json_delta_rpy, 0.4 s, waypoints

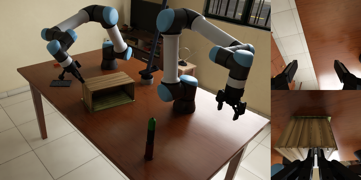R 566 -28 947, -50 10 -86, -20 -98 1, 6. L 275 794 1021, -1 -1 -100, -21 -98 1, 84. Camera 1223 1163 1638, -60 -63 -49, -74 67 4

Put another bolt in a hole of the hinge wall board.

{"right": {"position": {"x": 0.1, "y": 0.3, "z": -4.9}, "rotation": {"roll": 0.0, "pitch": -0.1, "yaw": 0.0}, "grip": 0.02}, "left": {"position": {"x": -0.1, "y": 0.0, "z": 0.0}, "rotation": {"roll": 0.3, "pitch": 0.1, "yaw": 0.0}}}
